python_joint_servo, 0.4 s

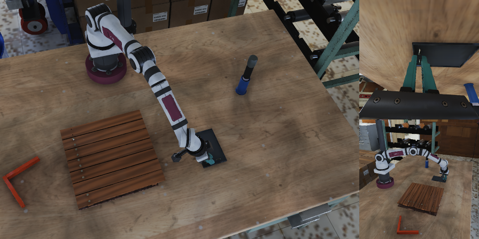R joints -16 73 46 14 66 -105, 540 266 29, 3 47 -88, -100 7 1, 10. Camera 1003 -117 1210, -47 24 -85, 32 94 8
arm.servo_j([-0.278, 1.266, 0.805, 0.252, 1.144, -1.840])
arm.gripper.move(0.010)

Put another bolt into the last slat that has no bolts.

arm.servo_j([-0.281, 1.278, 0.812, 0.265, 1.126, -1.849])
